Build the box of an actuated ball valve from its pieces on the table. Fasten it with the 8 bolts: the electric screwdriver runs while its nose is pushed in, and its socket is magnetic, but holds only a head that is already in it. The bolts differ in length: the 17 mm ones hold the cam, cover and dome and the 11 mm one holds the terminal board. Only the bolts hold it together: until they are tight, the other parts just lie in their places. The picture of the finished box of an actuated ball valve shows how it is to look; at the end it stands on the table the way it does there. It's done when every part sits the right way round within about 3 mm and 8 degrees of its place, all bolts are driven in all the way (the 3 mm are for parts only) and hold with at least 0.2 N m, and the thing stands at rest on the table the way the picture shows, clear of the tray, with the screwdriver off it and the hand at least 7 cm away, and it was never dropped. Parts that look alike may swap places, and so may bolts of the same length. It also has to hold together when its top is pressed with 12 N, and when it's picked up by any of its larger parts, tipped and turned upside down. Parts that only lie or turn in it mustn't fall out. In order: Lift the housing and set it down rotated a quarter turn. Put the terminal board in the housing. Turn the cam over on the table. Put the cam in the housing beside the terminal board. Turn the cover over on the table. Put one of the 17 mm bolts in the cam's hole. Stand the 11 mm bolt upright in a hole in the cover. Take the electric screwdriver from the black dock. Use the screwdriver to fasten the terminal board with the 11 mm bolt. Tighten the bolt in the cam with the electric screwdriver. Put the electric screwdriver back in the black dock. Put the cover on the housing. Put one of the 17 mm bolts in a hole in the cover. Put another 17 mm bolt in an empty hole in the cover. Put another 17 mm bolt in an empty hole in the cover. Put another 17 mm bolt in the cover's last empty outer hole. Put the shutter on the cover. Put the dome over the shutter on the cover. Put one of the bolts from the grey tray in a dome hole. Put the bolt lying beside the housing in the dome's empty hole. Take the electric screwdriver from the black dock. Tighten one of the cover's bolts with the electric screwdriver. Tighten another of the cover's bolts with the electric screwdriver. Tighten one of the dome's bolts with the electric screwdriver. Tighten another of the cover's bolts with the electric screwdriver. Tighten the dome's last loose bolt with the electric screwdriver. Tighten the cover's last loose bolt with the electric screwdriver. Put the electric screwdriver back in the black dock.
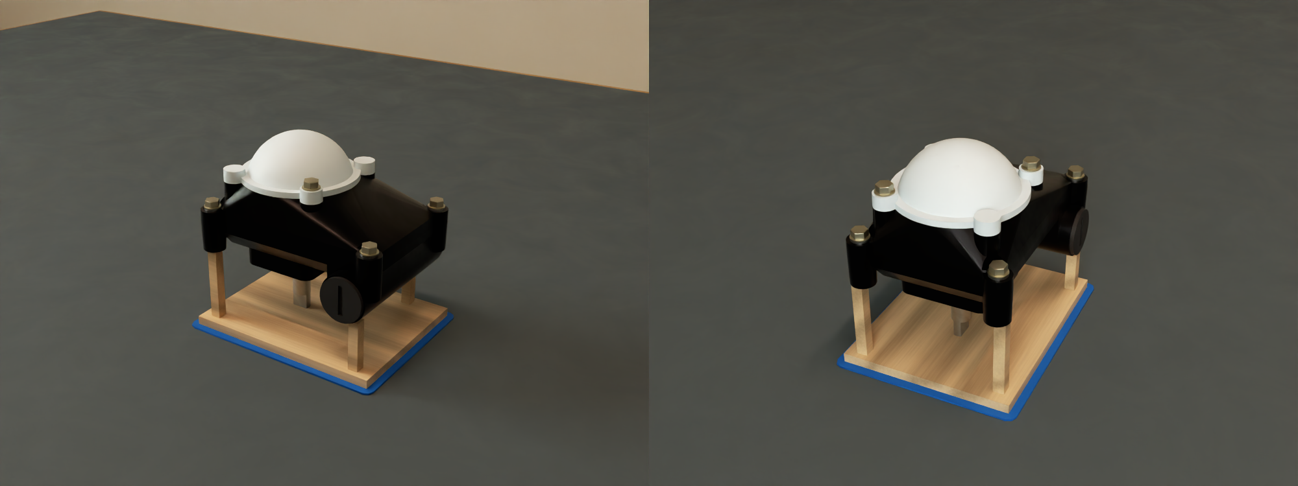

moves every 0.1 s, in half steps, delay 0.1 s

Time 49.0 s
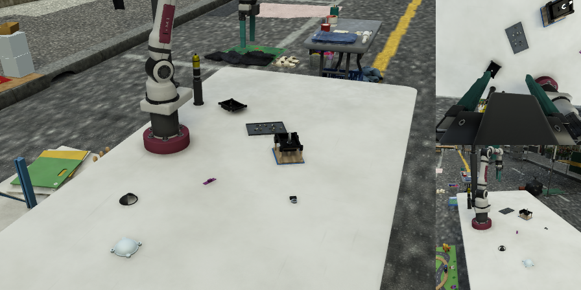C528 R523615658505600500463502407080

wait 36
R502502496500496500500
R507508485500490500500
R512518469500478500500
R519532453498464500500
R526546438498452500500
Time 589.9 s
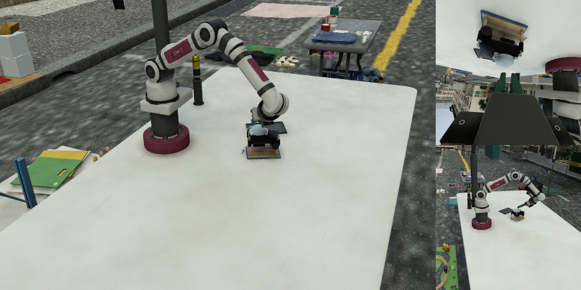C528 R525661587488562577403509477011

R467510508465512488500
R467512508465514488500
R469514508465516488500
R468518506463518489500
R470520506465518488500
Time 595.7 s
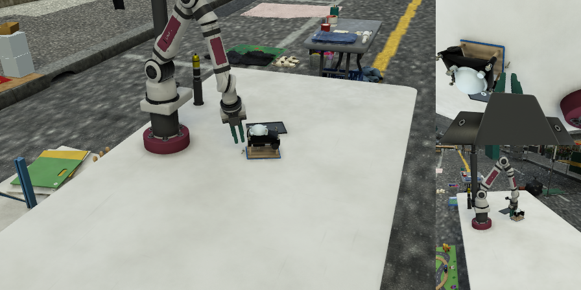C528 R511683594519596523402520496011

R502504502
R504512502
R506518504
R508520505500500500497
R508520505
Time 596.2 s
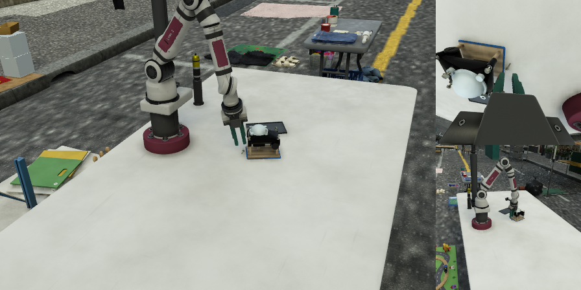C528 R512686595519596522402520496016

R506520506
R504514504
R502506502
hold
hold
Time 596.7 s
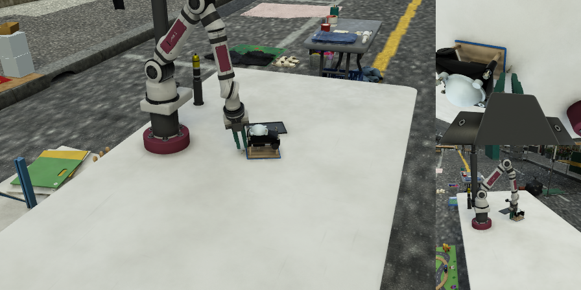C528 R513689596519596522402520496013

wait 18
R500502500
hold
R502504500
R502508500
R500510500
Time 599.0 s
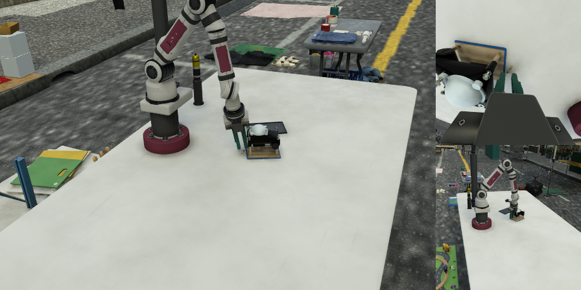C528 R514690596519596522402520496013

R498510500
R498508502
R498506502
R494504502
R492502503500500502500
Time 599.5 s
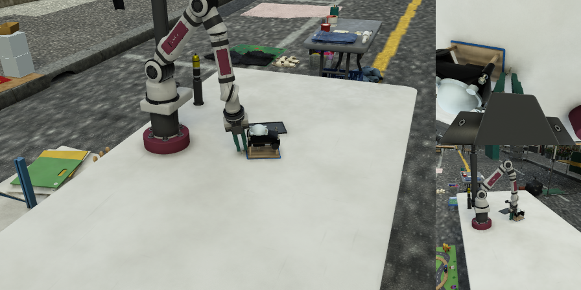C528 R513692596519596522402520496013

R492502503
R494502500500500504500
R496500500500500504500
R498500500
R500500500500500502500
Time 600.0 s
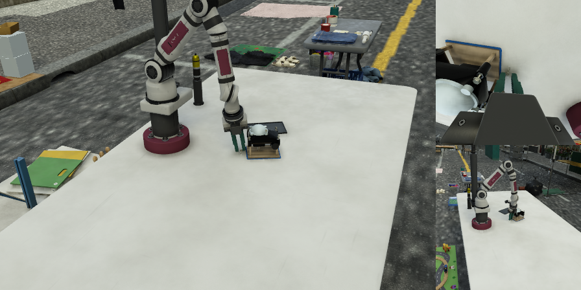C528 R512693596516596522402518496013

R500500498
hold
hold
hold
hold
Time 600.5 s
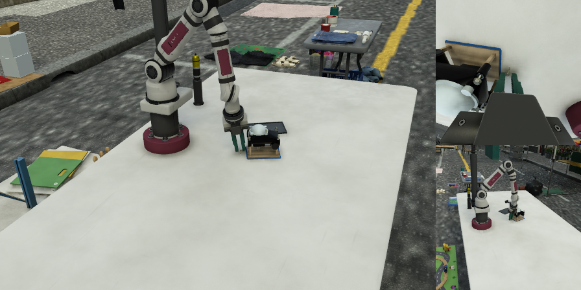C528 R512693596516596522402517496013

hold
hold
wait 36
R500500502498504502500
R502500502494510504500
R504502502492514507500
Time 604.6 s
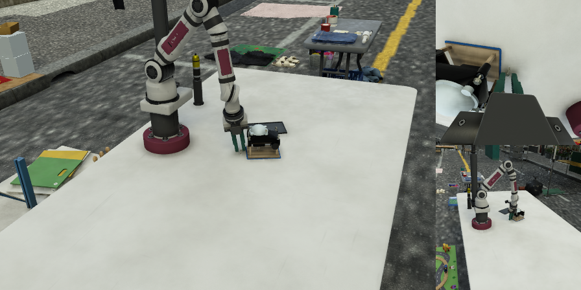C528 R512693596515596521401516497013

R504504502494512506500
R502504502496508504500
R500506500498504502500
R498506500
R500500500
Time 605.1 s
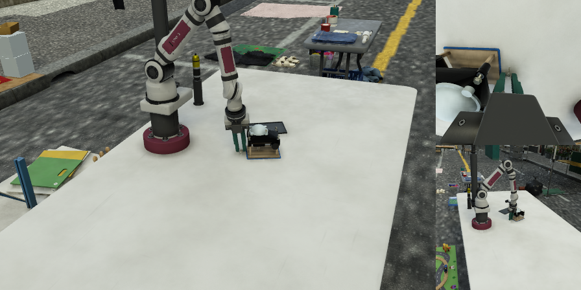C528 R512693596513598516401512505013

hold
hold
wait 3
R500500500500500500487
hold
hold
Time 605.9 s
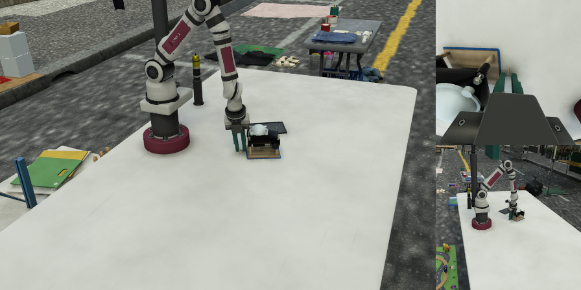C528 R512693596512598516401512505013

hold
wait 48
R500498500
R500492498
R498484496
R494474494
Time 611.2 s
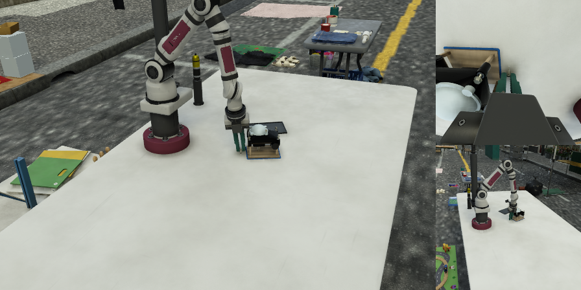C528 R512693596512598516401512505008

R489462493
R487452491
R485444489
R483436487502498502500
R483436491502490504500
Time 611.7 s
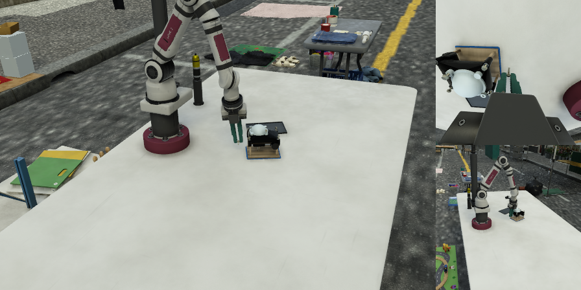C528 R509682594513598516401512505008

R486444495503478510500
R490458501503464518500
R492474505506448524500
R494486506506436530500
R495494508506428532500
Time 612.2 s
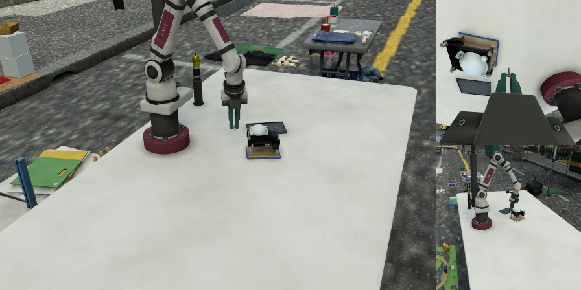C528 R506668593498598520402502480008

R496496506506426532500
R498496504504426532500
R498494504502424532500
R500494502502424532500
R502496500500426532500
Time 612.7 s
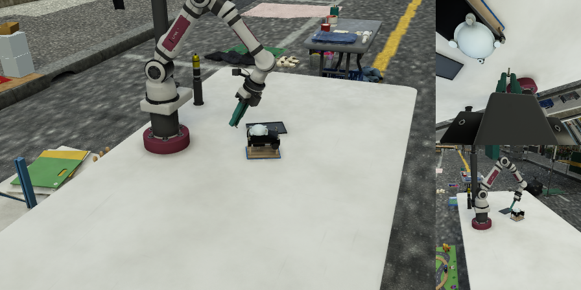C528 R506667595459591509439480423008

R502496498498426530500
R504496498496424530500
R508494497494424530500
R510494495490426531500
R512494495488426531500
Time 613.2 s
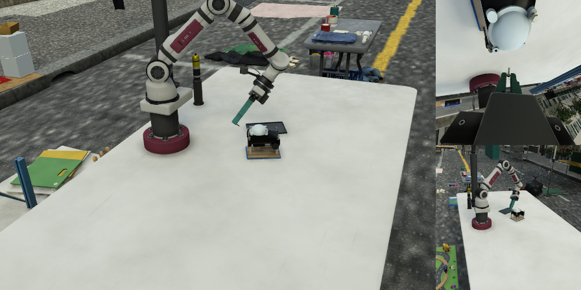C528 R507665595441575471509470405008

R514492497484426533500
R516490499482428533500
R518490501478430534500
R522488502474432534500
R524488504470434534500
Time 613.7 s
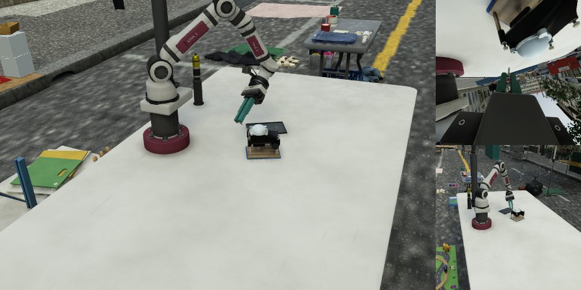C528 R511663594457551425573472438008

R527488508464436535500
R529488512462440533500
R529488514462444531500
R527494514464454527500
R523504514471466518500
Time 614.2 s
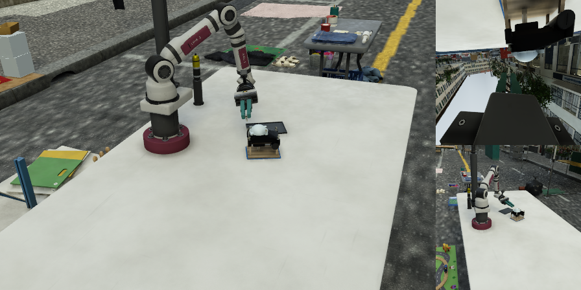C528 R518660597497514401599490496008

R515512511481478511500
R508518505490488507500
R504518500
R502514500500498500500
R500508500
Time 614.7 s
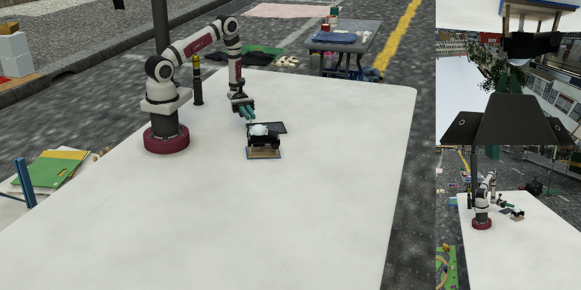C528 R522663599515499401599501515008

hold
hold
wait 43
R500502500500500502500
R500506500
R500508502500500502500
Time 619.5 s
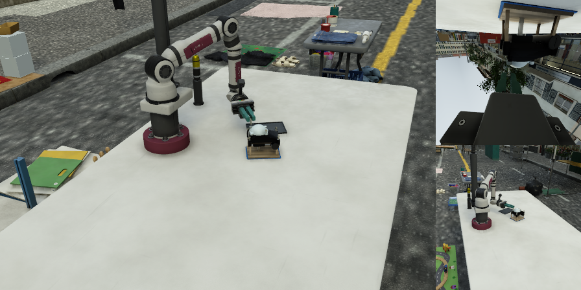C528 R522664599515499401599501515008

R500506502
hold
hold
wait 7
R500502500500500502500
R500502500500500504500
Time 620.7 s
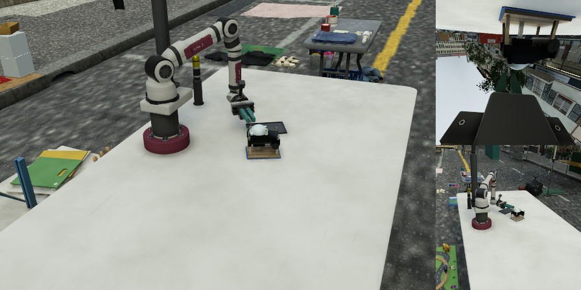C528 R522666599515500401599502515008

R500504500
R498506500
R498508500
R500510500
R500500500
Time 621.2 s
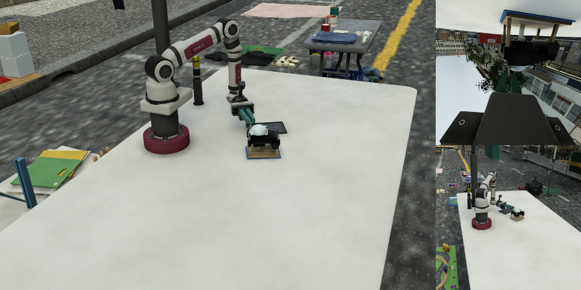C528 R522667599516499401599504515008

hold
hold
hold
hold
hold
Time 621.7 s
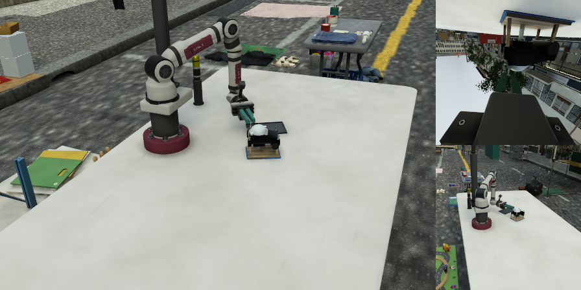C528 R522667599515500401599504515008

hold
hold
hold
hold
hold
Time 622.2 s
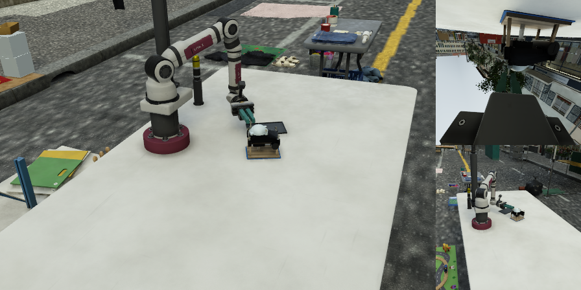C528 R522667599515500401599504515008

hold
hold
R500502500
hold
hold
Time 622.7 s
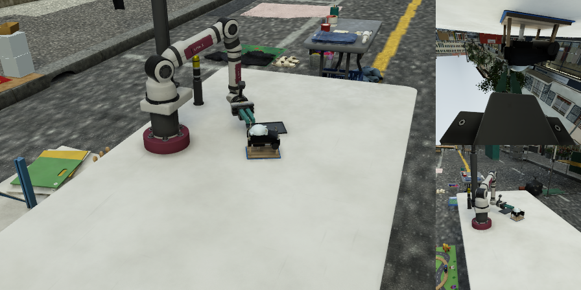C528 R522667599515500401599504515008

R500502500
hold
hold
hold
hold
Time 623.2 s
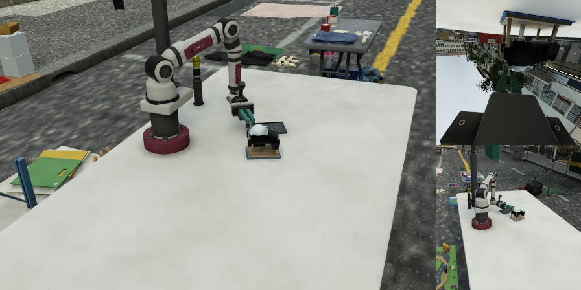C528 R522667599515500401599504515008

hold
hold
R500502498
R498502500
R498502502
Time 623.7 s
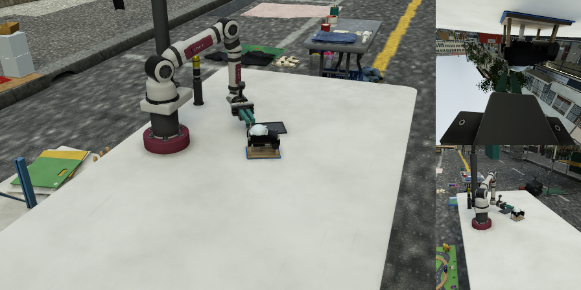C528 R522667599515500401599504515008

R500502504
R502502502
R504502502
R504502500
R504502498
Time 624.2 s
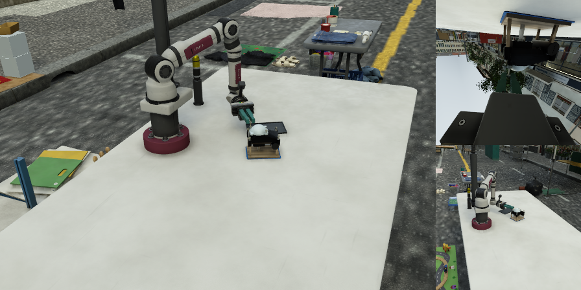C528 R522667599515499401599504515008

R502502496
R502502496
R500502496
R498500498
R498500502
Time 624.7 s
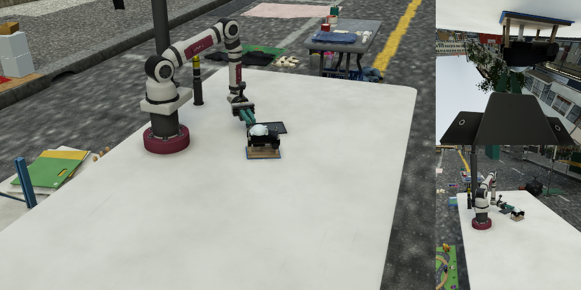C528 R522667599515500401599504515008

R500502502
hold
R500502500
R500504500
hold
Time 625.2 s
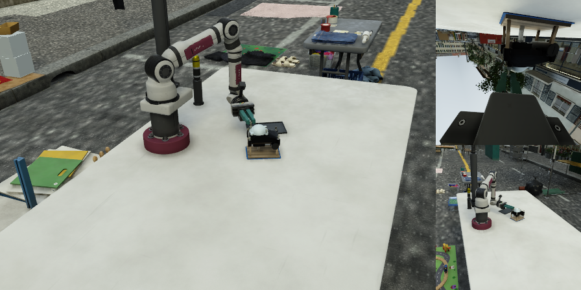C528 R522667599515500401599504515008

R500502500
R500502500
R500504500
hold
R500502500
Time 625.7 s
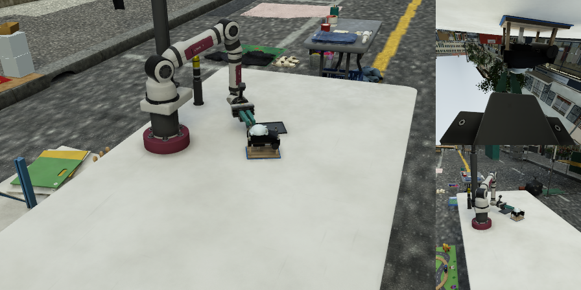C528 R522668599515500401599504515008

R500502500
R500504500
hold
R500502500
R500502500
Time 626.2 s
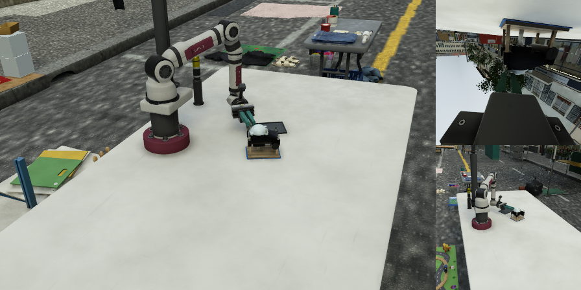C528 R522669599515500401599504515008

R500504500
hold
R500502500
R500504500
hold
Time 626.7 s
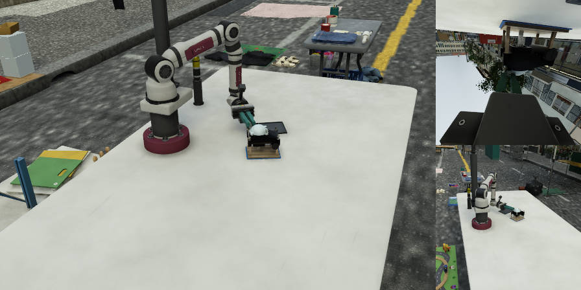C528 R522669599515500401599504515008

hold
R500504500500500500500
R500502500
R500502500500500500500
hold
